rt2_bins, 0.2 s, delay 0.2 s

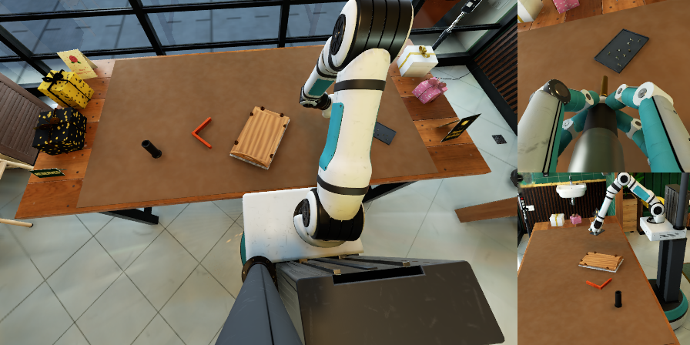R 547 -271 134, 8 -82 -57, -44 48 -76, 20, tips 0 -22 144, 17 -7 141, 10 12 140, -11 13 142, -19 -7 143. Base. Camera 0 180 836, 38 -4 -93, -10 -100 0

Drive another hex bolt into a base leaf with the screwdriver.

0 142 160 132 143 103 103 246 128 128 128 128 128 129 128 128 128 128 128 128 128 128 128 128 128 128
